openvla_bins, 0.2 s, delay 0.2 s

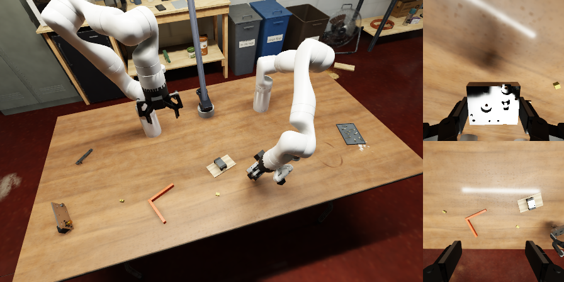R -169 -83 782, 5 65 76, 96 -23 13, 85. L 194 126 954, -21 38 90, -76 52 -40, 65. Camera 923, -5 -65 -76

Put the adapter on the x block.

128 128 128 128 128 128 255 119 122 131 123 148 147 166
